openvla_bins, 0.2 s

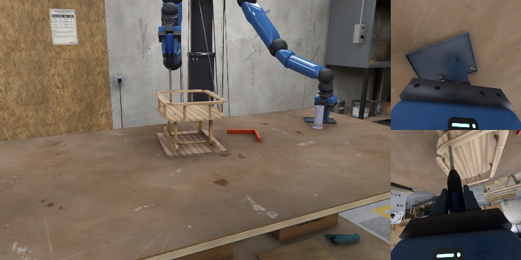R -107 -321 1388, 2 92 -39, 100 -2 3, 36. L 660 -60 1690, 17 88 45, 77 17 -62, 2. Base. Camera 406, 0 -96 -26

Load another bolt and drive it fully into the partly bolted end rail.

129 127 128 128 128 128 1 128 128 128 128 128 128 0 128 128 128
